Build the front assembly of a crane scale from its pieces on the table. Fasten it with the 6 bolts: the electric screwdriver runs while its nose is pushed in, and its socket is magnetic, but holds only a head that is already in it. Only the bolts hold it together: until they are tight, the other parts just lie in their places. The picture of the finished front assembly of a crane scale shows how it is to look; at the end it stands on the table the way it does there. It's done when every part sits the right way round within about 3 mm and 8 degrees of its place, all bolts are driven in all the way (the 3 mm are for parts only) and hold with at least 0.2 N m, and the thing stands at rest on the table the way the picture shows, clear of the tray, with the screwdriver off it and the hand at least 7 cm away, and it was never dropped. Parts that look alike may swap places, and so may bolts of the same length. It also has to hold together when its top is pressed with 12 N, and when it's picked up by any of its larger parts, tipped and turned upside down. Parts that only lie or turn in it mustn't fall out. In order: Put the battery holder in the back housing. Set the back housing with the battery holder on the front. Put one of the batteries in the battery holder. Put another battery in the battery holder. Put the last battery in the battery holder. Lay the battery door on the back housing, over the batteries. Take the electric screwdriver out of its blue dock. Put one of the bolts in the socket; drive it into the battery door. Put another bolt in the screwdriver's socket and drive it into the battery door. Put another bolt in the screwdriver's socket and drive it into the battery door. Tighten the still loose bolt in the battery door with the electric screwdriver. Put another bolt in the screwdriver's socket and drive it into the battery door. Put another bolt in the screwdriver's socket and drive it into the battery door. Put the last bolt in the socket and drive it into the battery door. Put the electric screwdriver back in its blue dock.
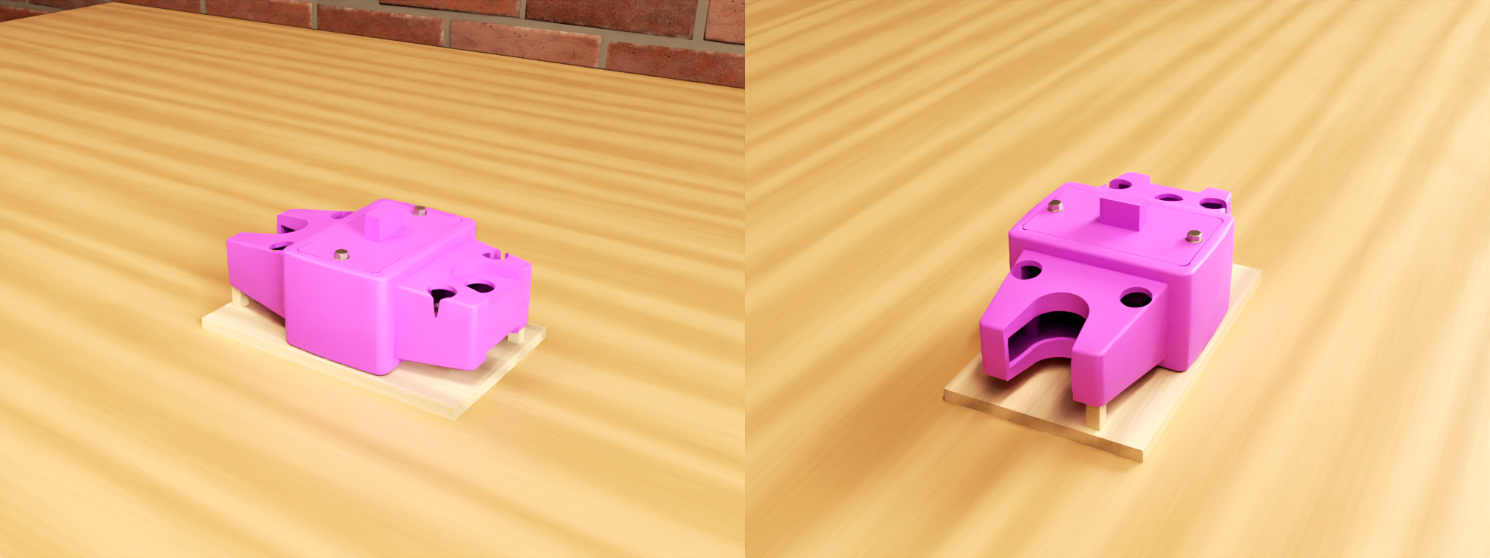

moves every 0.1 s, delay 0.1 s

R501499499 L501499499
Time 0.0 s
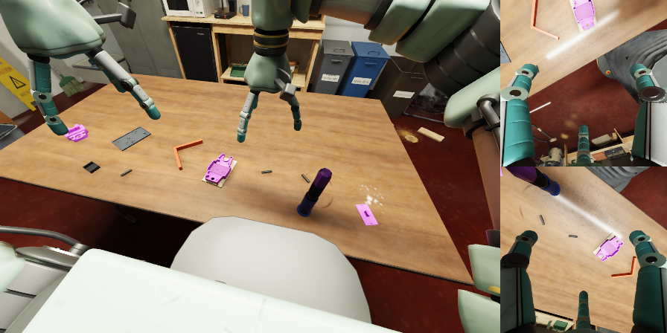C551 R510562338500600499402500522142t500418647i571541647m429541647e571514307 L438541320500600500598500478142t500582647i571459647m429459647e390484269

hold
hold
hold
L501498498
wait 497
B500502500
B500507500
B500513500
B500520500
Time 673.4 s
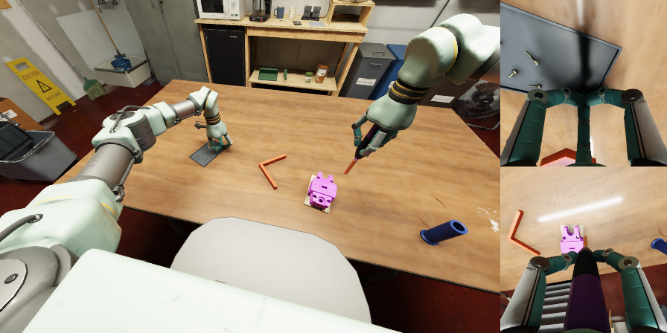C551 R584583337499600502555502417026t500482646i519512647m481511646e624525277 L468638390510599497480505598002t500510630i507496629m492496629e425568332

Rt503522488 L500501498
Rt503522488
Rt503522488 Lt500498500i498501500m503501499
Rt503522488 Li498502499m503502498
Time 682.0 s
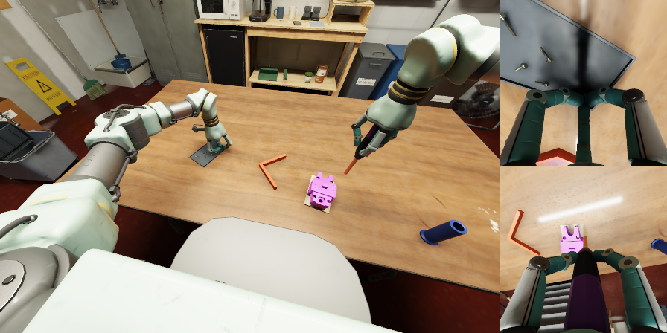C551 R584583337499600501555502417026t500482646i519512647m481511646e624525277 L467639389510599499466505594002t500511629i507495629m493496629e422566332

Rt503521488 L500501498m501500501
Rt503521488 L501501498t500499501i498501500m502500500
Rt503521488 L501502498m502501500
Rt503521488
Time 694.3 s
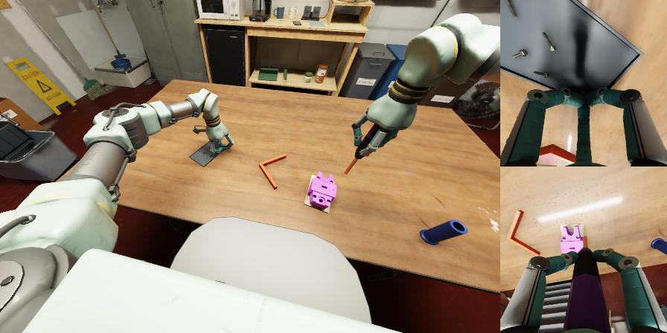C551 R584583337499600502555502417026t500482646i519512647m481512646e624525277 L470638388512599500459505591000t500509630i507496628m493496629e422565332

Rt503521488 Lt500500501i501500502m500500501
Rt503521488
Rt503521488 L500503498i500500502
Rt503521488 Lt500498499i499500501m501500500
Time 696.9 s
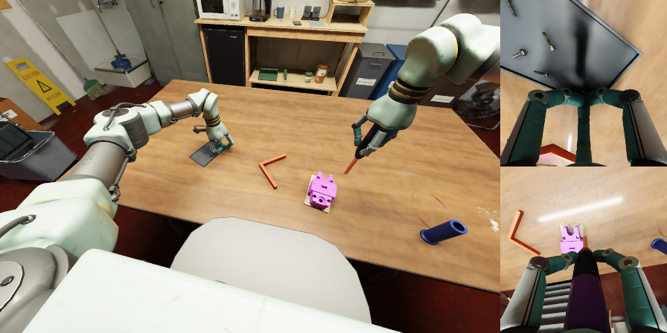C551 R584583337499600502555502417026t500482646i519512647m481512646e624525277 L470638389512599500459505591000t500508631i506496629m493497630e422565332

Rt503521488 L499498498m505502498
Rt503521488 Lt500496498
Rt503521489
Rt503521489 L500497499i496503498
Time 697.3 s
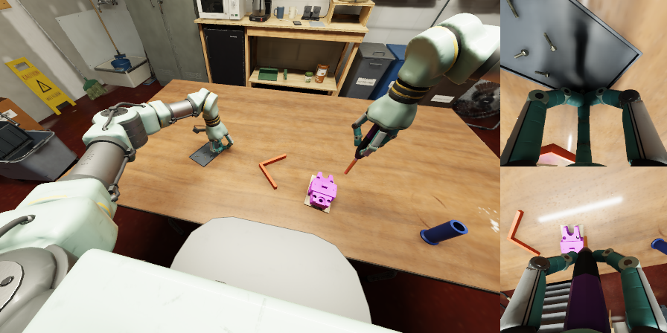C551 R583583337499600502555502417026t500482646i519512647m481512646e624525277 L469638388512599500459505591000t500508631i506496630m494497630e422565332

Rt503521488 L500494499i495503498m505503497
Rt503521488 L500489499
Rt503521488 L500485499t500496497
Rt503521488 L499483499i495503497
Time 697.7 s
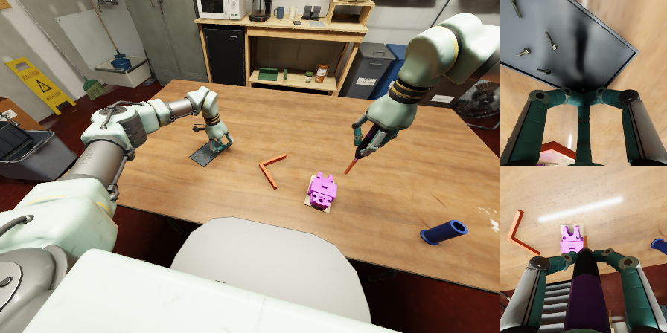C551 R584583337499600502555502417026t500482646i519512647m481512646e624525277 L470636388512599500459505591000t500508632i506497630m494497631e422564332

Rt503521489 L500503498
Rt503521489
Rt503521488
Rt503521488
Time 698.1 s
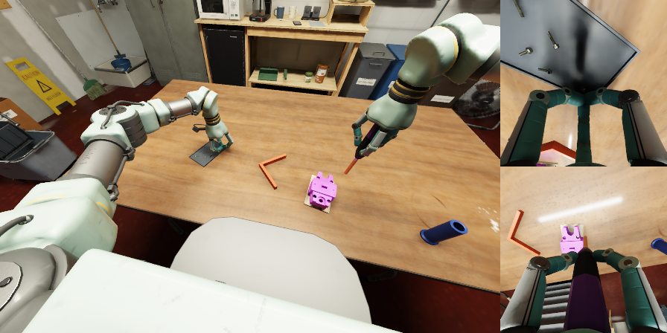C551 R584583337499600502555502417026t500482646i519512647m481512646e624525277 L470637388512599499459505591000t500508632i506497630m494497631e421564332

Rt503521488
Rt503521489
Rt503521489
Rt503521488
Rt503521488 L499497499
Rt503521488 L499494499
Rt503521489 L499491500
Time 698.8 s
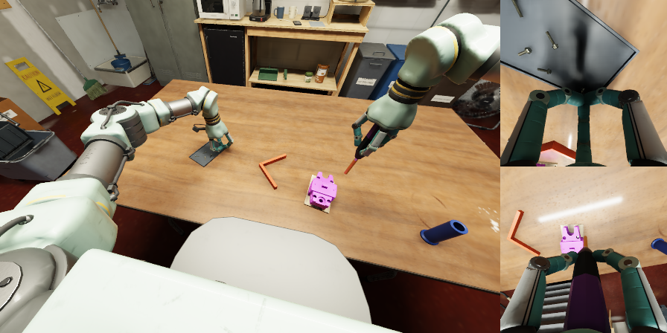C551 R584583337499600502555502417026t500482646i519512647m481512646e624525277 L470636388512599500459505591000t500508632i506497630m494497631e421564332

Rt503521489 L499488500
Rt503521488 L499488499
Rt503521488 L499490499
Rt503521488 L499493499
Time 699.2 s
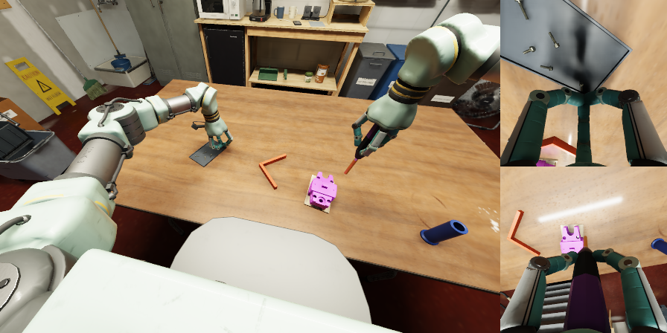C551 R584583337499600502555502417026t500482646i519512647m481512646e624525277 L469632389512599500459505591000t500508632i506497630m494497631e421562332

Rt503521489
Rt503521489
Rt503521488
Rt503521488
Rt503521488
Rt503521489
Rt503521489
Rt503521488
Rt503521488
Rt503521488
Rt503521489
Rt503521489
Rt503521489
Rt503521488
Rt503521488
Rt503521488
Rt503521489
Rt503521489 Lt500497498i496502498m504502497
Rt503521488 Lt500501499i501499499m500499499
Rt503521488 Lt500506501i506496502m494496501
Rt503521488 Lt500508501i508495502m493495502
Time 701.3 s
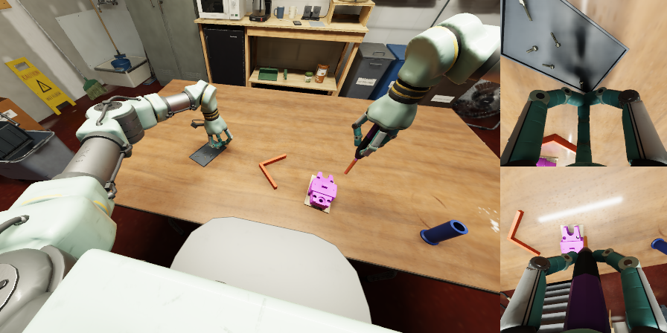C551 R584583337499600502555502417026t500482646i519512647m481512646e624525277 L469631389512599500459505591000t500508632i506497630m494497631e421561332

Rt503521489 Li506496502
Rt503521489 Lm496498501
Rt503521489
Rt503521488 Lm499500500
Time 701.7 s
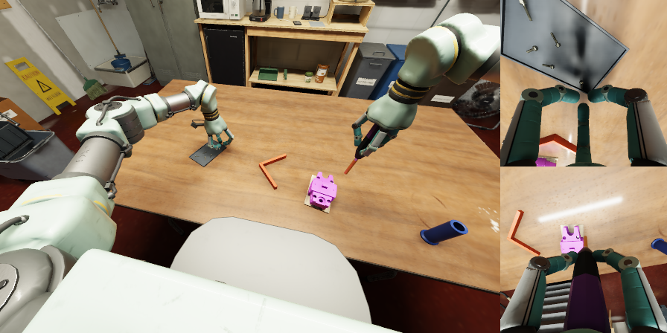C551 R584583337499600502555502417026t500482646i519512647m481512646e624525277 L469631389512599500459505591015t500516633i513492632m487492633e421561332

Rt503521488
Rt503521488
Rt503521489
Rt503521489
Rt503521489
Rt503521488
Rt503521488
Rt503521488
Rt503521489
Rt503521489
Rt503521489
Rt503521488
Rt503521488
Rt503521488
Rt503521489
Rt503521489
Rt503521489
Rt503521488
Rt503521488
Rt503521488 L500499498
Rt503521489 L500501497
Rt503521489 L500504497
Rt503521489 L500505497500501500500
Rt503521488 L500505497
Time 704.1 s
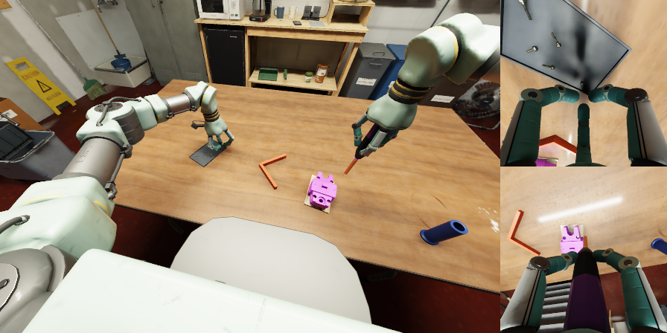C551 R584583337499600502555502417026t500482646i520512647m481512646e624525277 L469633388512599500459505591016t500516633i513492632m486492633e421562332

Rt503521488 L500506497
Rt503521488 L500506497
Rt503521489 L500506497
Rt503521489 L500505497
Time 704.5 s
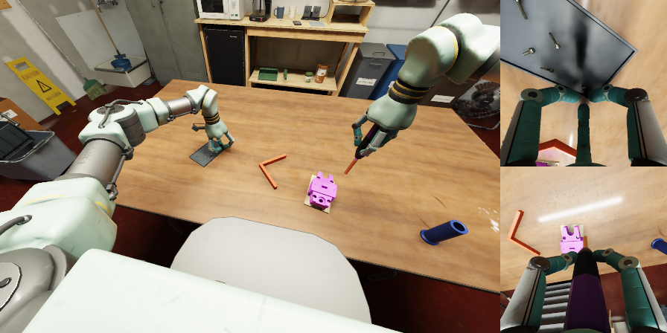C551 R584583337499600502555502417026t500482646i519512647m481512646e624525277 L469635388512599499460505591016t500516633i513492632m486492633e421563332

Rt503521489 L500505497
Rt503521488 L500504498
Rt503521488 L499504498
Rt503521489 L500498499
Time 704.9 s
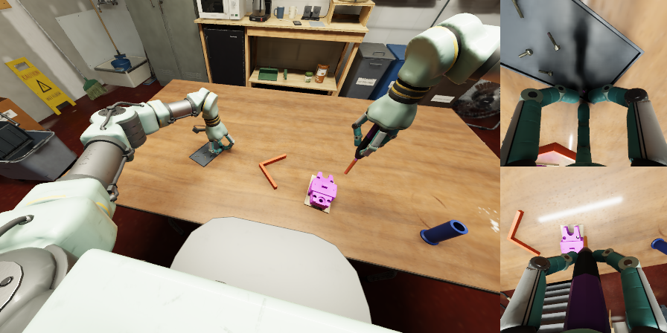C551 R584583337499600502555502417026t500482646i519512647m481512646e624525277 L470637387512599499460505591016t500516633i513492632m486492633e421564332

Rt503521489 L500498498i501500501
Rt503521489 Li502500502
Rt503521488 Li501500501
Rt503521488
Rt503521489
Rt503521489
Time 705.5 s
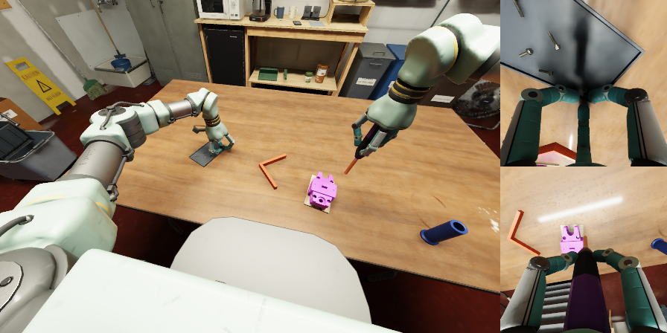C551 R583583337499600502555502417026t500482646i519512647m481512646e624525277 L470637387512599499460505591016t500516633i513493632m486492633e421564332

Rt503521489
Rt503521488
Rt503521488
Rt503521488 L499500499i502499502
Rt503521489 L499501499
Rt503521489
Rt503521489m535485476 L500502498t500498500i500500502m501501500
Rt503521488 Lt500498499i498501499m503502498
Rt503521488 Lt500496498i495503498m505503497
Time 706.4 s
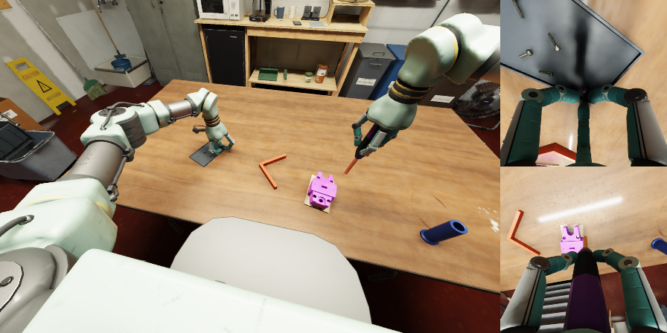C551 R584583337499600502555502417026t500482646i519512647m481512646e624525277 L469637387512599499460505591014t500515633i513493632m486492633e421565332

Rt503521488 L501502499t500495497i494504497m507504496
Rt503521489 L501502499i495503497
Rt503521489 Lt500496498i496502498m505502497
Rt503521488 Lt500501502i503498504m497498503
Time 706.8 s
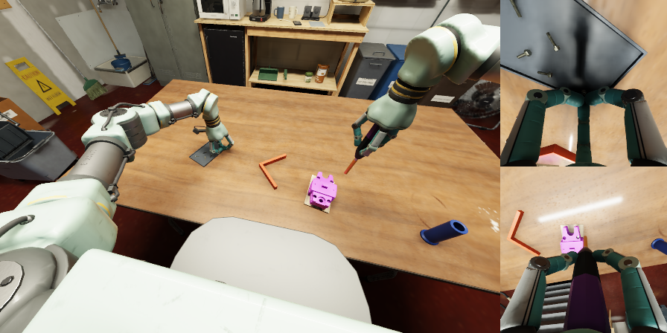C551 R584583337499600501555502417026t500482646i519512647m481512646e624525277 L470638387512599499460506591002t500510630i507496628m493496629e421565332

Rt503521488 L500500499t500502502i502498503m499499502
Rt503521488 L500501499t500500501i499500501m502501500
Rt503521489 L500503498t500497498i497501499m504503498
Rt503521489 Lt500497499i498501500m503502499
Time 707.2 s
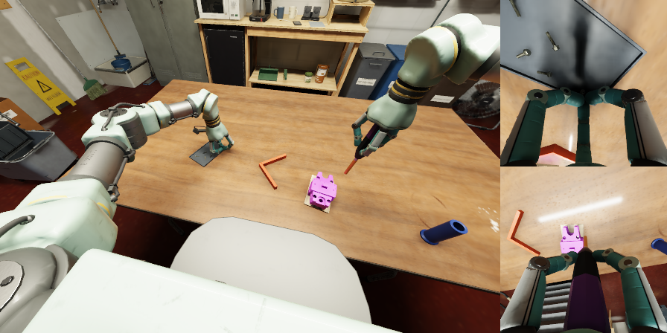C551 R584583337499600502555502417026t500482646i519512647m481511646e624525277 L470638387512599499460505591002t500511631i507496629m493496630e421565332

Rt503521489 Lt500497499i497501500m504502499
Rt503521488 Li498500501m503501500
Rt503521488 Li497501500m504501499
Rt503521488 Lt500497498i496501499m504502498
Rt503521489 L499502499i496502499m505502498
Rt503521489
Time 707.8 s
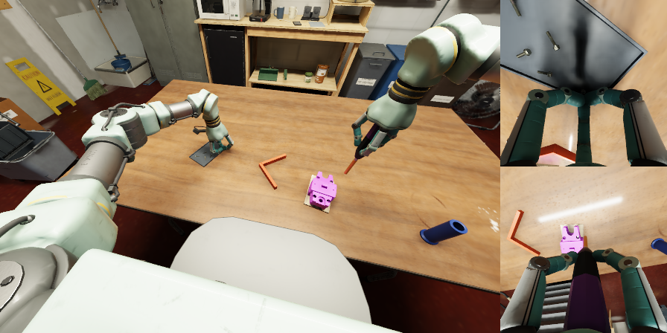C551 R584583337499600502555502417026t500482646i519512647m481511646e624525278 L470638388512599499460505591000t500509631i507497629m494497630e421565332

Rt503521489
Rt503521488
Rt503521488
Rt503521489
Rt503521489m535486476
Rt503521489
Rt503521488
Rt503521488
Rt503521489
Rt503521489
Rt503521489
Rt503521488
Rt503521488
Rt503521489
Rt503521489
Rt503521489 L499501499
Rt503521488
Rt503521488 L499499500
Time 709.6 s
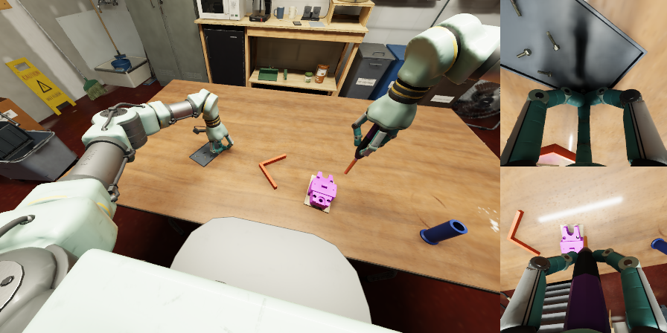C551 R584583337499600502555502417026t500482646i519512647m481512646e624525278 L470638388512599499460505591000t500509631i507497629m494497630e421565332

Rt503521489 L498498500i495502499
Rt503521489 L498498500t500497498
Rt503521489
Rt503521488 L499498499t500496498m505502497
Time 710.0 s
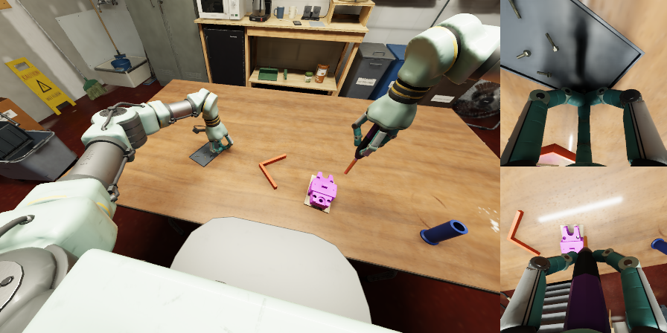C551 R584583337499600501555502417026t500482646i519512647m481512646e624525277 L469638388512599499460506591000t500509631i506497630m494497630e421565332

Rt503521488
Rt503521489 L499497499
Rt503521489 L499495499i495502497m506503497
Rt503521489 L500490499
Rt503521488 L500486499t500496498
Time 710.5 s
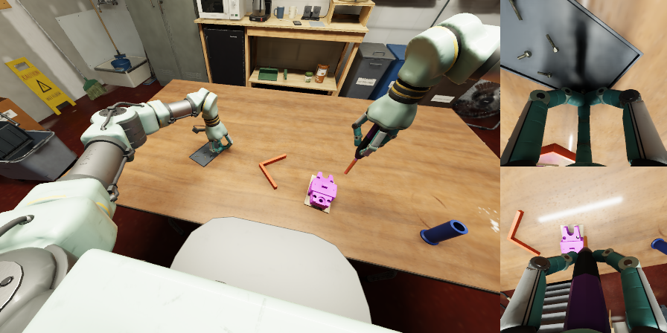C551 R583583337499600502555502417026t500482646i519512647m481512646e624525277 L469637388512599499460505591000t500509631i506497630m494497631e421564332

Rt503521488 L500499498
Rt503521488
Rt503521489 Li494503497m506503496
Rt503521489 Lt500496497
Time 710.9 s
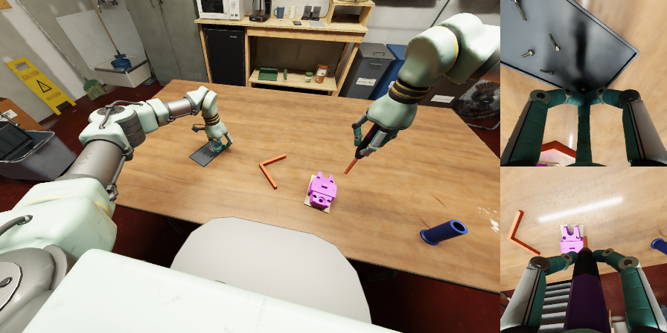C551 R583583337499600502555502417026t500482646i519512647m481512646e624525277 L469637388512599499460506591000t500508632i506497631m494497631e421564332

Rt503521489
Rt503521488 Lt500495497
Rt503521488
Rt503521488
Rt503521489 L499498499
Rt503521489 L499496499m507503496
Rt503521489 L500494499i494503496
Rt503521488 L500490498
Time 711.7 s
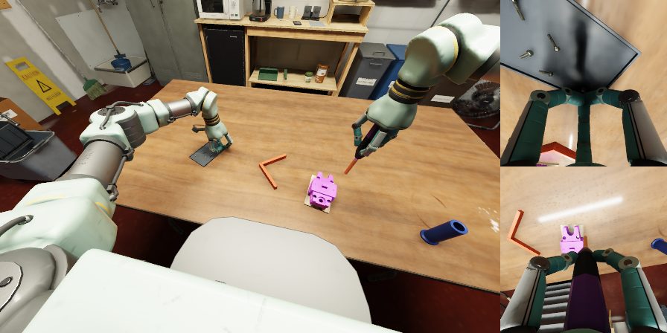C551 R584583337499600502555502417026t500482646i519512647m481512646e624525277 L469637388512599499460505591000t500508632i506497631m494497632e421564332

Rt503521488 L500487498
Rt503521488 L499487498
Rt503521489 L500489499
Rt503521489
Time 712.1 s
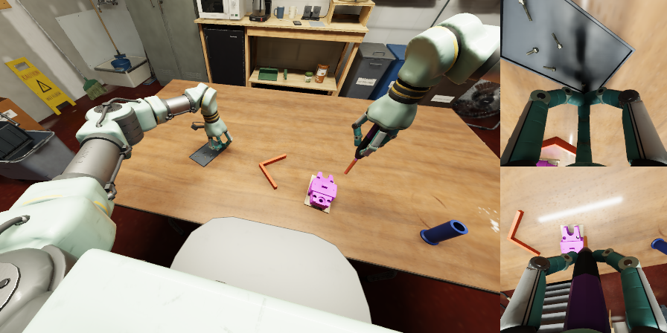C551 R584583337499600502555502417026t500482646i519512647m481512646e624525277 L469633388512599499460505591000t500508632i506497631m494497632e420562332

Rt503521489
Rt503521488
Rt503521488
Rt503521488
Rt503521489
Rt503521489
Rt503521488
Rt503521488
Rt503521488
Rt503521489
Rt503521489
Rt503521488
Rt503521488
Rt503521488
Rt503521489
Rt503521489
Rt503521488
Rt503521488 Lt500498498i497501498m504502497
Rt503521488 Lt500503499i503498500m497498499
Rt503521489 Lt500507500i507495501m493495500
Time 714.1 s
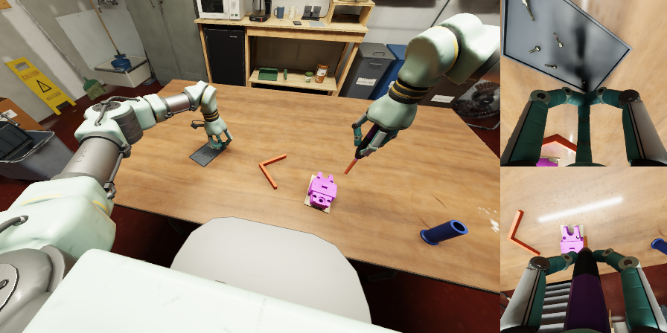C551 R584583337499600502555502417026t500482646i519512647m481512646e624525277 L469632388512599499460505591000t500509632i506497631m494497632e420561332

Rt503521489 Lt500507501i507495502m493495501
Rt503521488 Lt500505501
Rt503521488 Li503498501
Rt503521488
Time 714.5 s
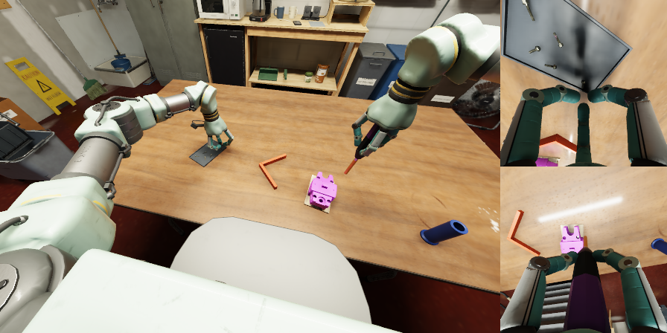C551 R584583337499600502555502417026t500482646i519512647m481512646e624525277 L469632388512599499460505591015t500516633i513492633m487492632e420561332

Rt503521489
Rt503521489
Rt503521488
Rt503521488
Rt503521488
Rt503521488
Rt503521488
Rt503521489
Rt503521489
Rt503521488
Rt503521488
Rt503521488
Rt503521488
Rt503521488
Rt503521488
Rt503521488
Rt503521488
Rt503521488
Rt503521488
Rt503521488
Rt503521488 L500501498500501500500
Rt503521488 L500503498500503500500
Rt503521488 L500505498500504500500
Rt503521488 L500505498500504500500
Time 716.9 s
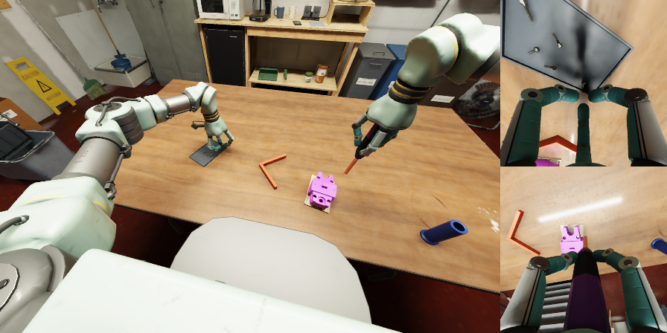C551 R584583337499600502555502417026t500482646i519512647m481512646e624525277 L469633388512599499462506592016t500516632i514492633m487492632e420562332

Rt503521488 L499505498500503500500
Rt503521488 L499505498500503500500
Rt503521488 L498505499500503500500
Rt503521488 L499505498
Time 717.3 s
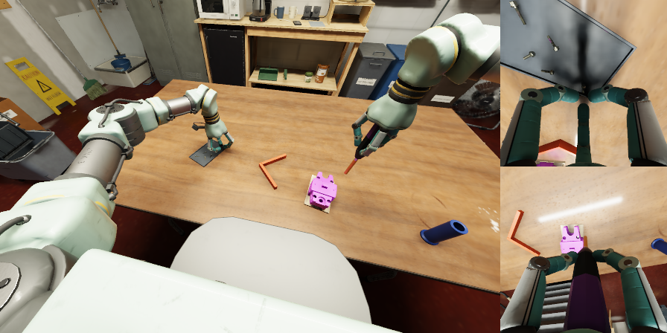C551 R583583337499600502555502417026t500482646i519512647m481512646e624525277 L469635387512599498466506594016t500516632i514492633m487492632e421563332

Rt503521488 L499504499
Rt503521488 L500504499
Rt503521488 L500504499
Rt503521488 L500505498
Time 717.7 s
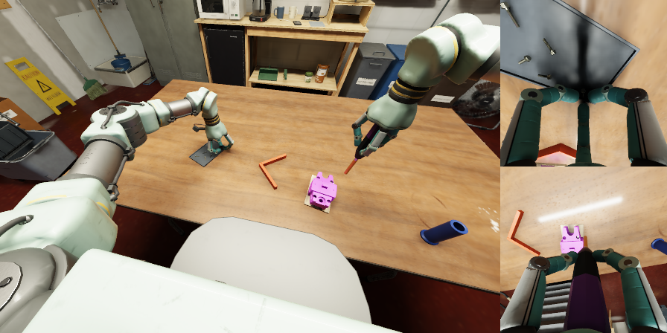C551 R584583337499600502555502417026t500482646i519512647m481512646e624525277 L469637387512599498467506594015t500516632i514492633m487492632e421564332

Rt503521488 L500505498
Rt503521488 L500498499
Rt503521488 L500498498
Rt503521488
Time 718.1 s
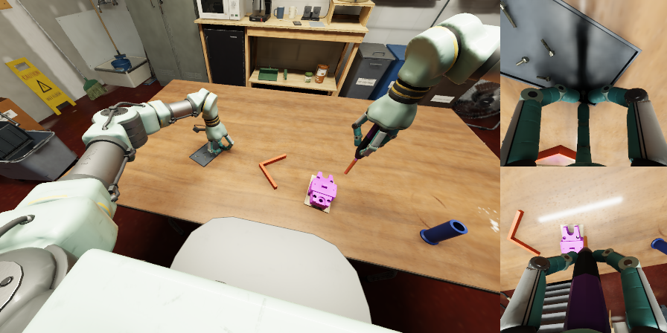C551 R584583337499600502555502417026t500482646i519512647m481512646e624525277 L469638388512599498467506594015t500516632i514493632m487492633e422565332

Rt503521488
Rt503521488
Rt503521488
Rt503521488
Rt503521488
Rt503521488 Li500498501
Rt503521488
Rt503521488 L500500498
Rt503521488 L501501498
Rt503521488
Rt503521488 L501502498t500498500i499499500m501501500
Rt503521488 Lt500498499i497501499m503502499
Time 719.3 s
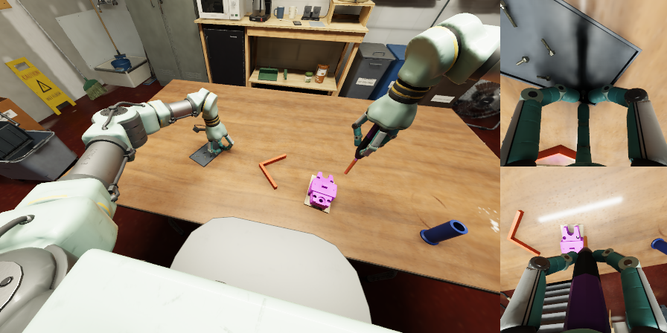C551 R584583337499600502555502417026t500482646i519512647m481512646e624525277 L469638388512599498467506594015t500516632i514493632m487492633e422565332

Rt503521488 Lt500496498i494502497m505503497
Rt503521488 Lt500495497i492503496m507504495
Rt503521488 L500502498
Rt503521488 Lt500497499i495501498m507504496
Rt503521488 L499502499t500498500
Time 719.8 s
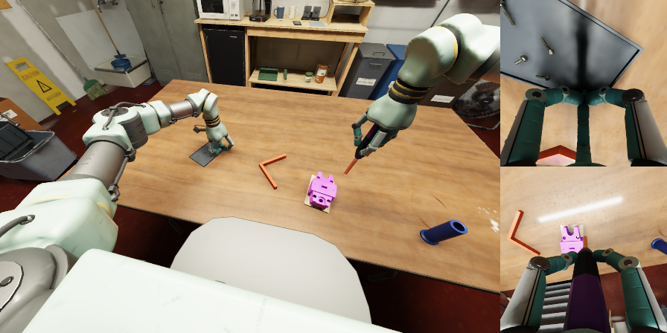C551 R584583337499600502555502417026t500482646i519512647m481512646e624525277 L469639387512599498467506594006t500511629i509497629m489493632e422565332

Rt503521488 Lm506505496
Rt503521488 L499502499i497499500m505505497
Rt503521488 Lt500501501i498499500m504504497
Rt503521488
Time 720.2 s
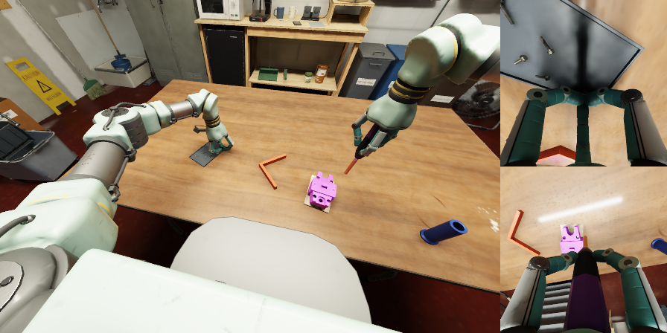C551 R584583337499600502555502417026t500482646i519512647m481512646e624525277 L469639388512599498467506594005t500509629i509497629m490493632e422565332

Rt503521488 L499503499t500500501i497499499m505505496
Rt503521488 Lt500499500
Rt503521488 Li496500499m506505496
Rt503521488
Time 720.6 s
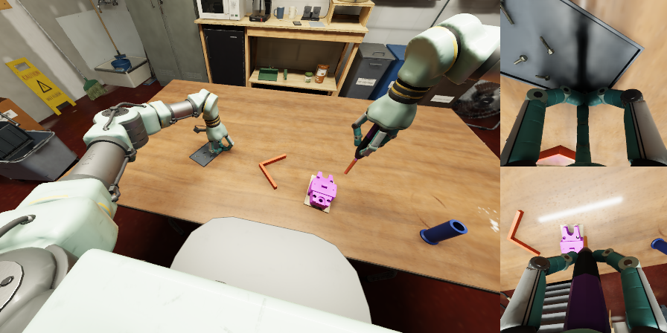C551 R584583337499600502555502417026t500482646i519512647m481512646e624525278 L469639388512599498467506594005t500509630i509497629m490493632e422565332

Rt503521488
Rt503521488 L499502499
Rt503521488
Rt503521488 Li496499499
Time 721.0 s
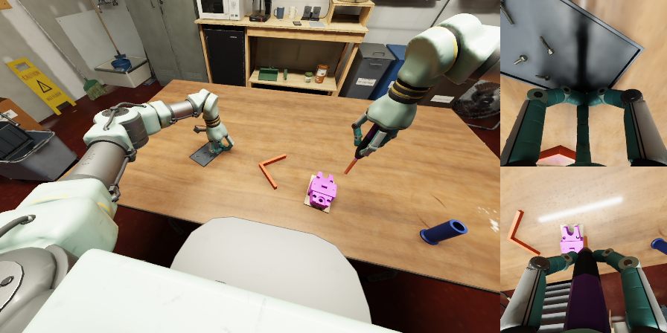C551 R584583337499600502555502417026t500482646i519512647m481512646e624525278 L469639388512599498467506594004t500509629i508497629m490493632e422565332

Rt503521488 L499503499
Rt503521488
Rt503521488 L499502499m506506496
Rt503521488
Rt503521488
Rt503521488
Rt503521488
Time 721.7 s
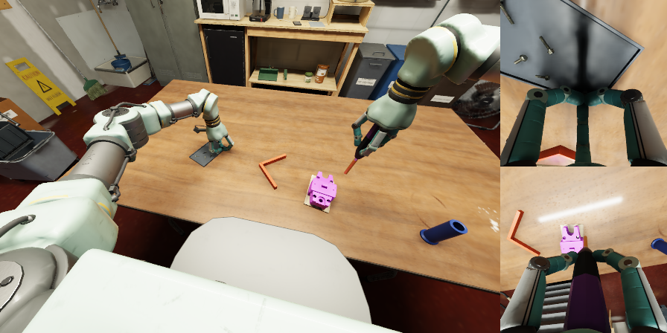C551 R584583337499600502555502417026t500482646i519512647m481512646e624525278 L470639388512599498467506594004t500509630i509498629m490493632e422565332

Rt503521488 Lm505506495
Rt503521488
Rt503521488
Rt503521488
Rt503521488
Rt503521488
Rt503521488
Rt503521488 L498501498
Rt503521488 L498499499
Rt503521488 L497498499i496498499
Rt503521488 L497497499
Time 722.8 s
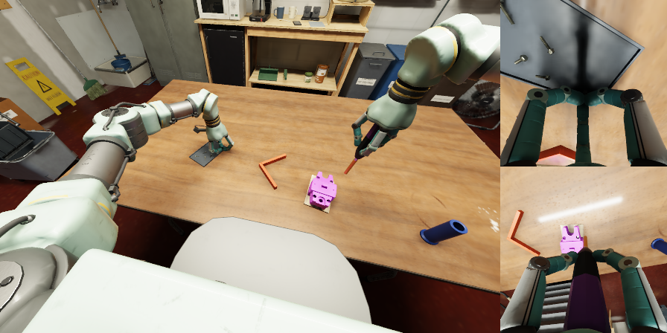C551 R584583337499600502555502417026t500482646i519512647m481512646e624525277 L469639387512599498467506594004t500509630i508498629m490493632e422565332

Rt503521488 L497496499
Rt503521488
Rt503521488
Rt503521488 L498496500501500500500
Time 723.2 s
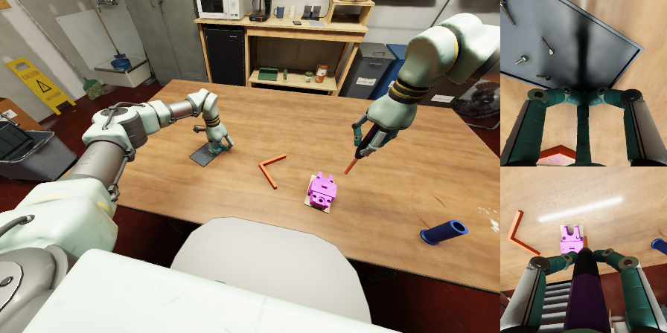C551 R583583337499600501555502417026t500482646i519512647m481512646e624525277 L469638387512599498467506594004t500509630i508497630m490493632e421565332

Rt503521488 L498494500m506506494
Rt503521488 L498490500
Rt503521488 L497485499
Rt503521488 L498483498t500499501i499501500m503501500
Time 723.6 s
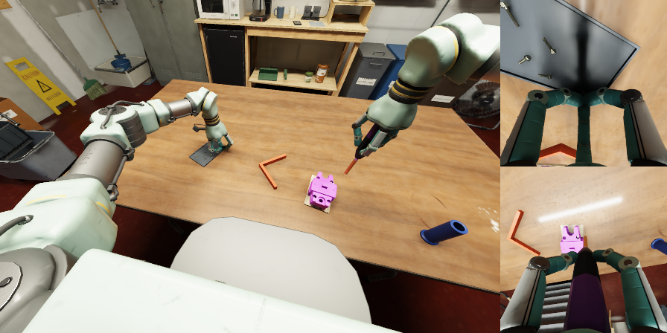C551 R583583337499600502555502417026t500482646i519512647m481512646e624525277 L469636387512599498467505594001t500509630i506496629m492496630e421564332

Rt503521488 L499483498t500500501m502500500
Rt503521488m535485475 L500488498
Rt503521488 Lt500499500m503501499
Rt503521488
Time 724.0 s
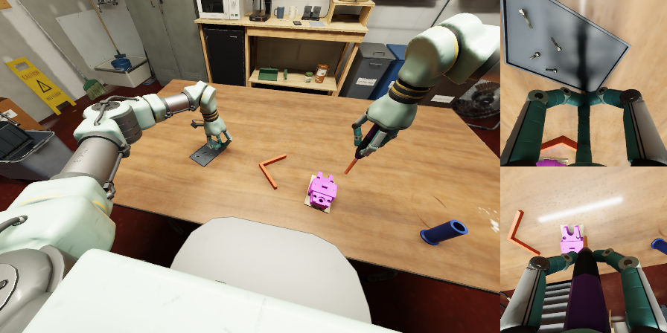C551 R584583337499600502555502417026t500482646i519512647m481512646e624525277 L469632387512599499467505594001t500509631i507496630m493496631e420561332

Rt503521488
Rt503521488 Lt500498499i498502499
Rt503521488
Rt503521488
